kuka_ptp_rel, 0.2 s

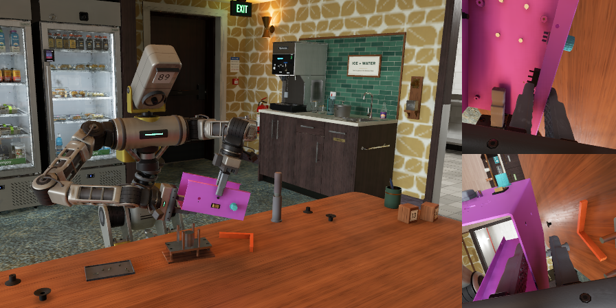R joints 51 44 -65 101 -58 31 29, 473 -8 959, 21 95 -25, -7 -24 -97, 26. L joints 96 15 -84 57 -74 91 117, 548 42 1025, -8 -28 -96, 96 -29 1, 14. Torso joints 395. Base. Camera 1692 -629 1411, -83 52 -20, 53 85 2

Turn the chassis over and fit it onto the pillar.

R: PTP_REL {A1 0.63, A2 -1.51, A3 -1.00, A4 -0.78, A5 -1.02, A6 -0.85, A7 0.82}
L: GRIP(0.1)
